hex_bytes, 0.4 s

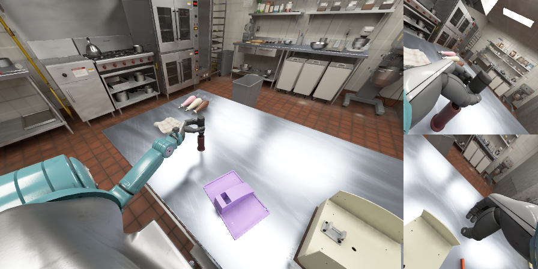R 539 323 140, 0 100 0, 66 0 75, 25, tips 15 27 124, 21 67 125, 4 67 125. L -5 400 543, 94 11 32, 33 0 -95, 29, tips 16 -24 124, 21 -68 125, 4 -69 125. Base. Head 41 40. Camera 567, 0 65 76, 100 0 0

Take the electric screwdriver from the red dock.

800800800800800800BB68008008008008008008008008007DB7FE8048007EB809D8C800800800800800800800800800800800800800800
